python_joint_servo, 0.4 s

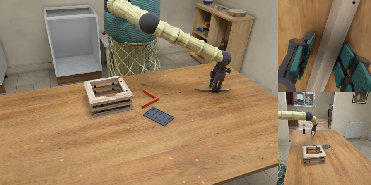R joints 91 3 63 70 -67 -66 -5, 775 183 24, -17 9 -98, 88 -43 -19, 43. Torso joints 666. Base. Camera 1705 -862 816, -74 39 -54, 46 89 1
arm.servo_j([1.583, 0.052, 1.106, 1.218, -1.175, -1.148, -0.085])
arm.gripper.move(0.043)
torso.move(0.666)
base.move(0.000, 0.000, 0.000)

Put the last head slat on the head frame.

arm.servo_j([1.618, 0.033, 1.049, 1.291, -1.328, -1.081, 0.059])
arm.gripper.move(0.045)
torso.move(0.678)
